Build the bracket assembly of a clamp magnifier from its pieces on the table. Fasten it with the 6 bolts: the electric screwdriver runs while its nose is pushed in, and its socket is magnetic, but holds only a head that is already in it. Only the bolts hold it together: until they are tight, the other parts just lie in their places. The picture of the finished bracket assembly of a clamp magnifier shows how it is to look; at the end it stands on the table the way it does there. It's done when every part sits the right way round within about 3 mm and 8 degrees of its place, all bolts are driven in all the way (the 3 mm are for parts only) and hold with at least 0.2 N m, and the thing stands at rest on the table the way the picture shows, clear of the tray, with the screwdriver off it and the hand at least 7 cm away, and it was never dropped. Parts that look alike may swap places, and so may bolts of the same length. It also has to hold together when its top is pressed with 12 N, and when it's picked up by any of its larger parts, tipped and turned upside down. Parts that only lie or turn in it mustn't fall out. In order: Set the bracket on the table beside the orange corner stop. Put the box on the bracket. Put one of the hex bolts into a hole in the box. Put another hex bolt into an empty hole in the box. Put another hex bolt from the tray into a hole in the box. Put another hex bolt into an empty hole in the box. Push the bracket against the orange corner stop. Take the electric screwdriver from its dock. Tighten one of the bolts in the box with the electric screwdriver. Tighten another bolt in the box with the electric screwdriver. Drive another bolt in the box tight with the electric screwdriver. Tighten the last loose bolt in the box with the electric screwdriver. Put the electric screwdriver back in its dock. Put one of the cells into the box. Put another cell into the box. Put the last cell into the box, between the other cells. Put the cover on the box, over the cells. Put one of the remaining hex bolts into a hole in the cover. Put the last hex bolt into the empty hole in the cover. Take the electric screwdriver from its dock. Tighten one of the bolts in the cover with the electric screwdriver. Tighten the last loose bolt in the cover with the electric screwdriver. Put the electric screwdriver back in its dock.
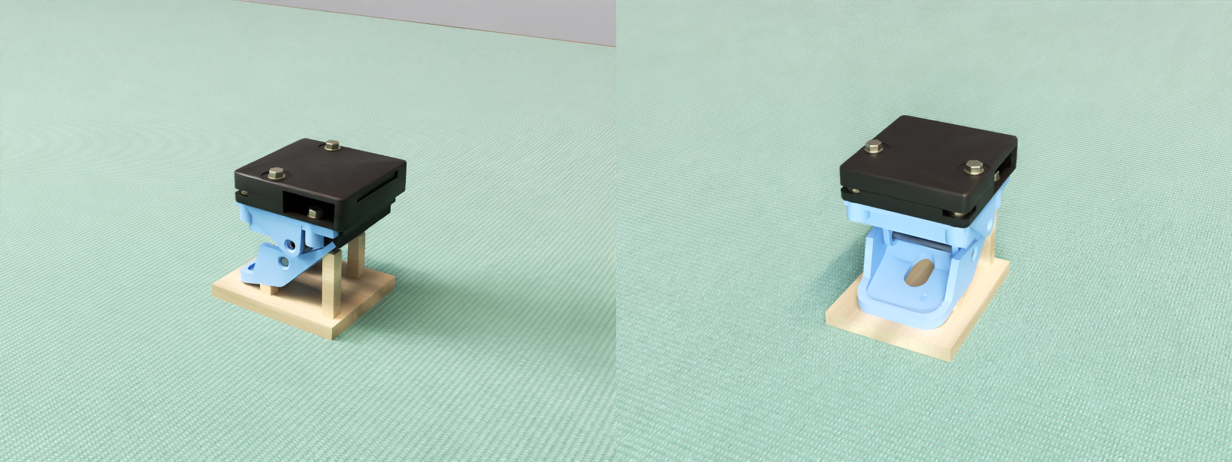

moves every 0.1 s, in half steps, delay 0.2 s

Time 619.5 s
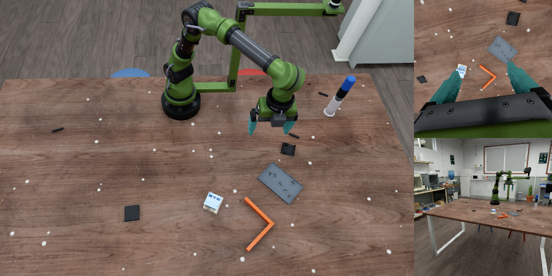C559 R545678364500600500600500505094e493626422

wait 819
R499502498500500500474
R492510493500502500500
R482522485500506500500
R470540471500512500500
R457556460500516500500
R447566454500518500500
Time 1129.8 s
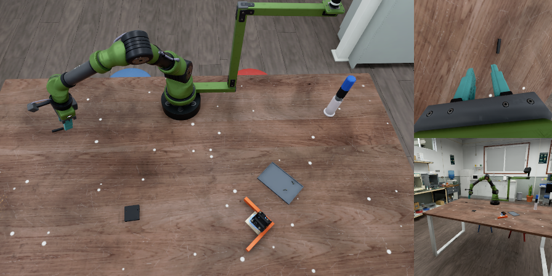C559 R366729402470596500443483581033e450636403

R462532510474520507500
R478518494482512505500
R490508490490504503500
hold
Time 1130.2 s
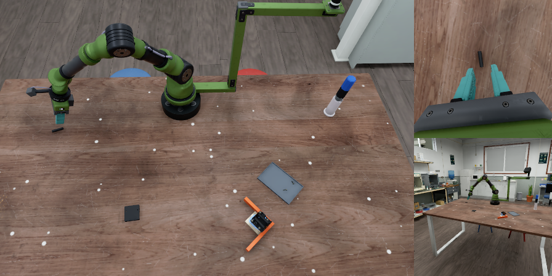C559 R354736411462592488461497592033e438637411

hold
hold
hold
hold
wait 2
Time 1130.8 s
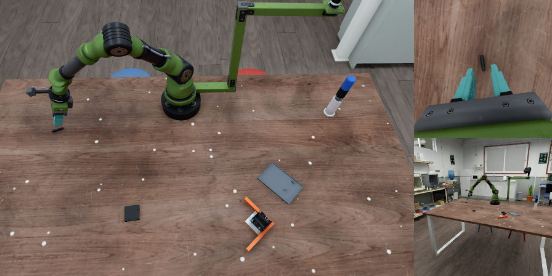C559 R353737410461591484463500593033e436638412

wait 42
R499502498500500500496
R496506497
R494514497
R488526495
R484536493
R483538494500500500496
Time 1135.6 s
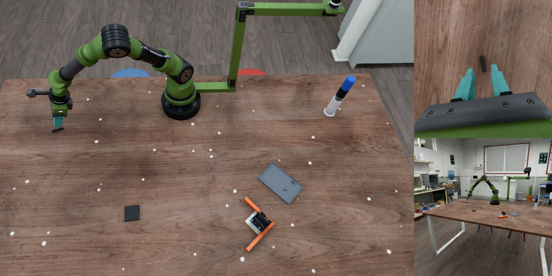C559 R352740409461591484463500593030e435639411

R486536492
R490528494500500500496
R496520497
R498512501
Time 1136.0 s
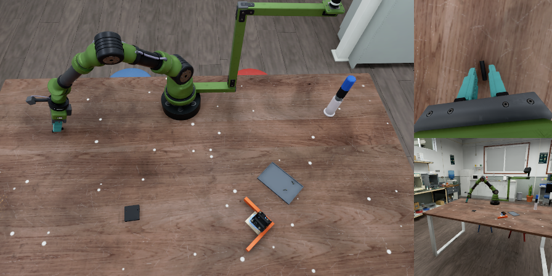C559 R349748408461591485463500593021e429644410

R500508500
hold
hold
R500498500500500500503
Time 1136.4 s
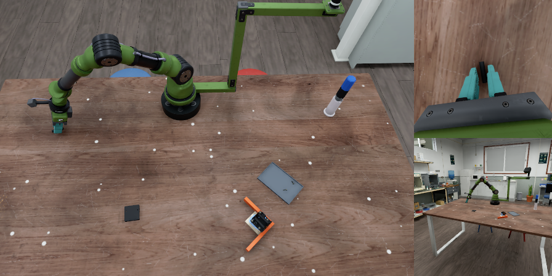C559 R348750408461591485463500593021e427645410

hold
hold
hold
R500500500500500500496
hold
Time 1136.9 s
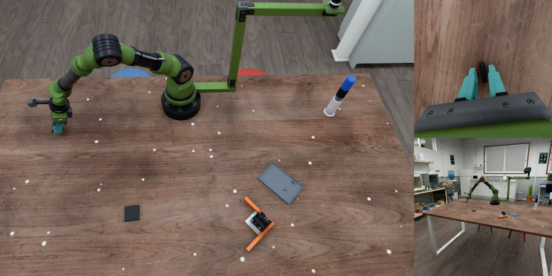C559 R348750408461591485463500593024e428645409

hold
R500500500500500500506
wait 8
R500500500500500500496
hold
hold
hold
R500500500500500500506
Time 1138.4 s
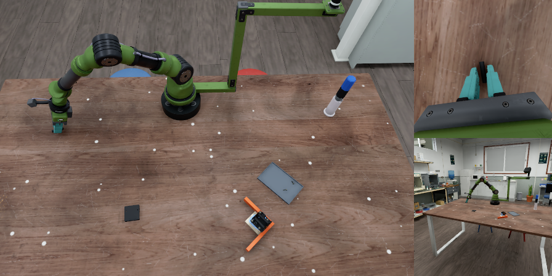C559 R348750408461591485463500593020e428645409

R500500500500500500506
R500500500500500500506
R500500500500500500506
R500500500500500500506
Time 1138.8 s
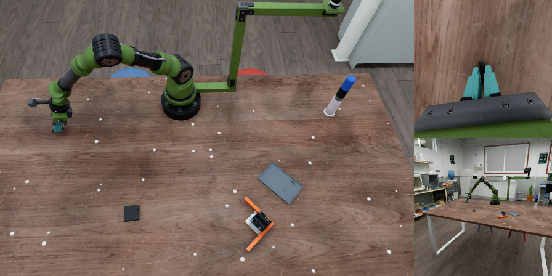C559 R348750408461591485463500593012e428645409

R500500500500500500506
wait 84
R500498500
R500492500
R505482493502498499500
R512472484503494498500
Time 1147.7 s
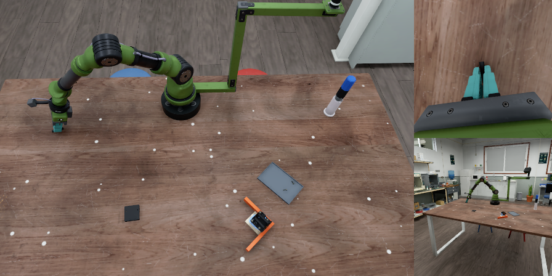C559 R348750408461591485463500593009e428645409

R526474465510486494500
R543480442516476491500
R559486428517472490500
R567488426518470488500
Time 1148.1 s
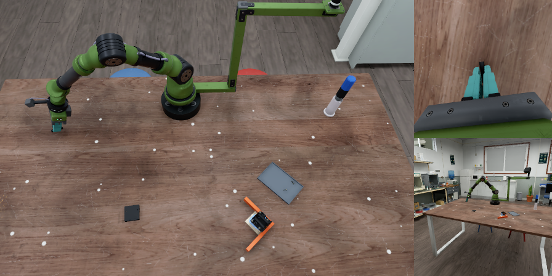C559 R351745404464592486458498591009e432643407

R574490427518470488500
R576492428516470489500
R578494431514470488500
R580492435512472489500
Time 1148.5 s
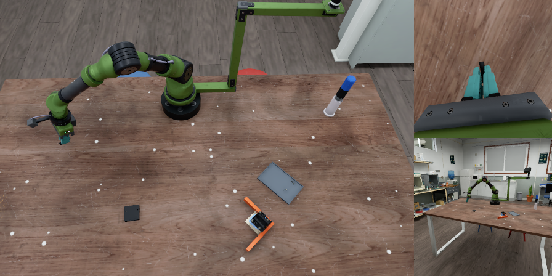C559 R365742388474596492439490578009e444642398

R584490437510474490500
R587492438508474489500
R588494440508474489500
R589494441508474489500e535490501
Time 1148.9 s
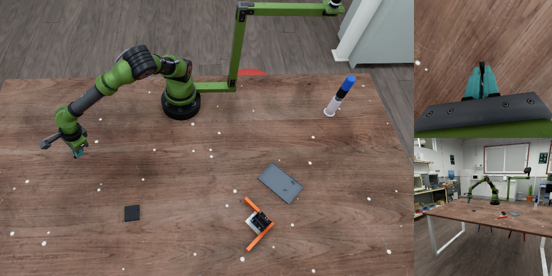C559 R383740373483598497423489562009e455641394

R590492443506474490500
R592492444503476489500
R596494446503476489500
R597494448501476490500
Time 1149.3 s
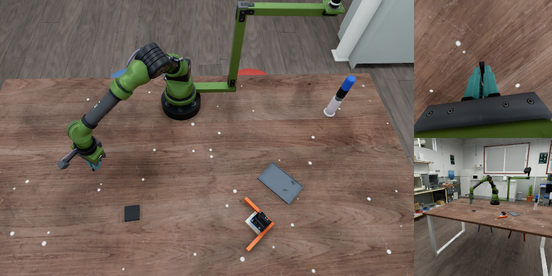C559 R402738361491600499411492546009e464639394

R595492449501476493500
R595492452501478493500
R596494454500478491500
R597494453500476491500
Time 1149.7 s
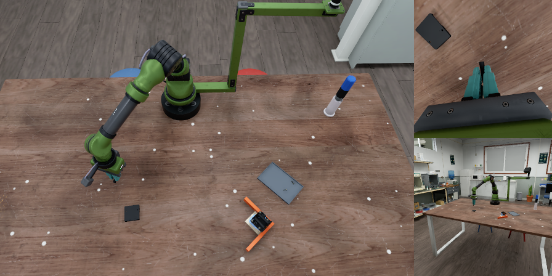C559 R423737349497600500404498529009e472638395

R599492452498476492500
R600494453496478493500
R601494455494478494500
R602492457494476494500
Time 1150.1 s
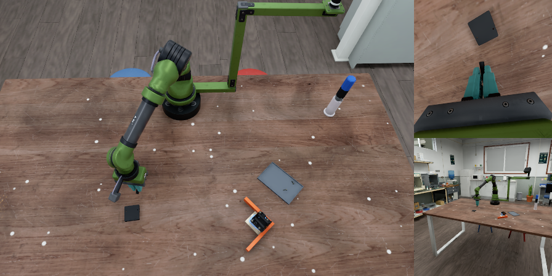C559 R444735339503600499401503511009e478637395

R601492460494476494500
R600492462494478494500
R601494464492478493500
R601494464490476494500
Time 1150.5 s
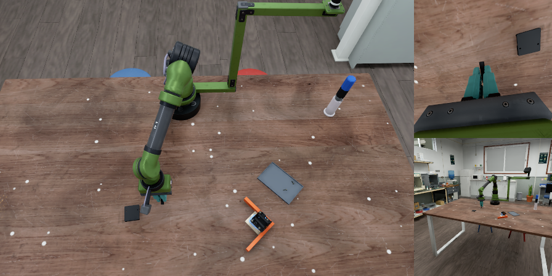C559 R466734329508600497400508494009e484638395

R602494466491476496500
R604494469491476496500
R604494474489476497500
R605492476487476498500
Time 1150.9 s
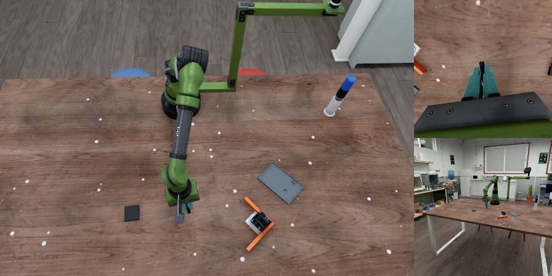C559 R488732322512599492404510476009e490640395

R606492477487476498500
R608494481487476498500e527512499
R607492486486474499500
R604490490486474499500
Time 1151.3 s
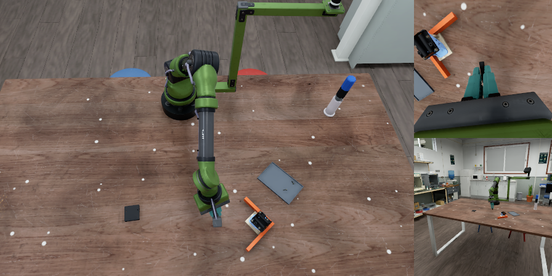C559 R512731316516598487410509458009e498643395

R603490495486476499500
R596490499486476499500
R573494500488482500500
R546496500493488499500
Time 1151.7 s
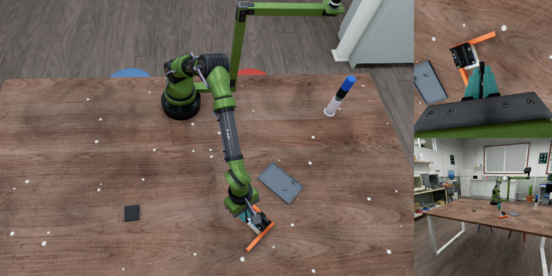C559 R534729314520596480420504441009e504645395

R522496499496494500500
hold
hold
hold
